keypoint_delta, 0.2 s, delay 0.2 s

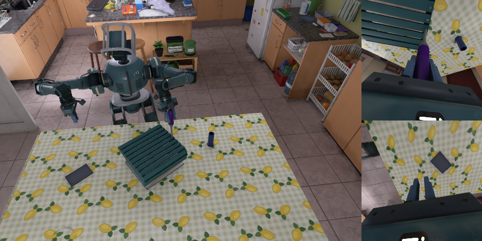R -624 932 983, 0 100 0, 15 0 -99, 14. L -70 944 988, 22 92 -31, 81 0 59, 31. Base. Camera 1283, -1 70 72, 100 2 0

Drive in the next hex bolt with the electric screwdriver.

R500500500 L500506498476501485525502520
